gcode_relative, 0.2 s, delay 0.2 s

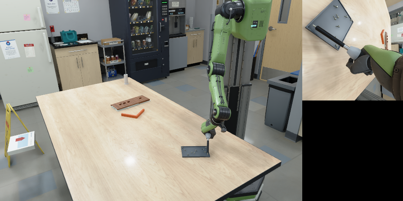R 308 -298 39, -34 45 -83, -44 -85 -28, 0, tips 35 63 103, 20 37 69, 6 36 68, -9 33 63. Base. Camera 1419 -759 778, -91 9 -40, 12 99 -4

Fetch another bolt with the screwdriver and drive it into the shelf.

G91 G1 X-0.3 Y0.4 Z1.1
